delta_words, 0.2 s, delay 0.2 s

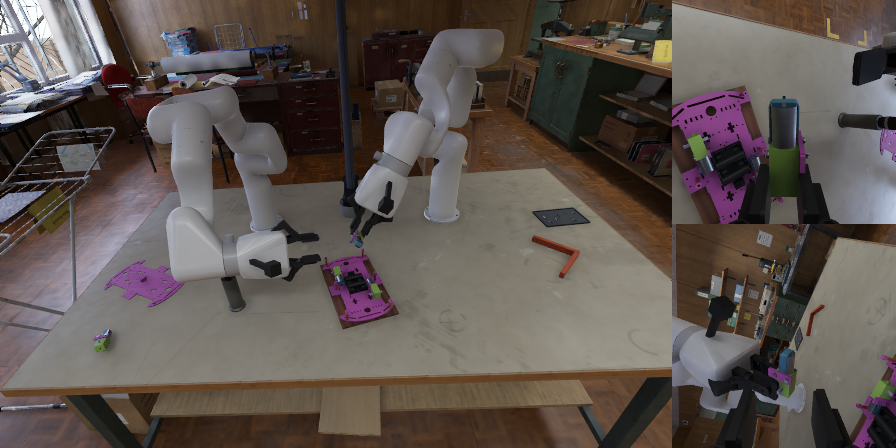R -98 470 612, 97 9 21, -1 95 -32, 40. L 24 477 699, -52 81 -28, -85 -52 7, 18. Camera 724, -4 55 83, 100 8 0

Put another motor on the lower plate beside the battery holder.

R left 95 down 2 tipnear 2 cw 3 tipleft 14 L left 1 down 45 away 40 tipaway 10 ccw 5 tipright 13 close 18
